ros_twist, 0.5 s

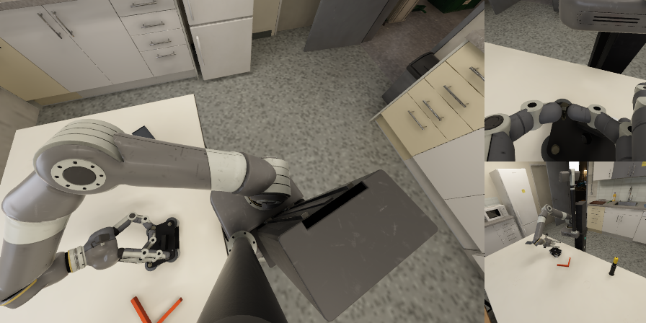R 142 406 136, -1 -79 -61, -100 1 0, 7, tips 0 -17 158, 30 105 172, 0 13 160, -30 95 176. Base. Head -30 68. Camera -11 129 757, 32 -19 -93, -50 -87 0

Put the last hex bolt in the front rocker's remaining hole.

twist: {linear: {x: -0.103, y: -0.020, z: 0.010}, angular: {x: -0.23, y: -0.07, z: 1.20}}
gripper: {position: 0.000}
thumb: {thumb_x: 0.000, thumb_y: 0.000, thumb_z: 0.000}
index: {index_x: 0.000, index_y: 0.000, index_z: 0.000}
middle: {middle_x: 0.000, middle_y: 0.000, middle_z: 0.000}
ring: {ring_x: 0.000, ring_y: 0.000, ring_z: 0.000}
cmd_vel: {linear: {x: 0.000, y: 0.000}, angular: {z: 0.000}}
head: {pan: 0.00, tilt: 0.00}
